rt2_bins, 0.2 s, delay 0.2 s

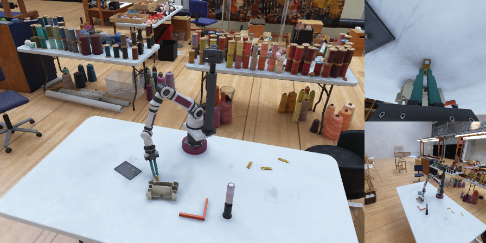R 350 134 24, 2 45 -89, -99 10 2, 8. Camera 774 1251 1174, -40 -73 -55, -88 48 0

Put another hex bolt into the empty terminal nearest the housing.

0 128 128 128 128 128 128 191
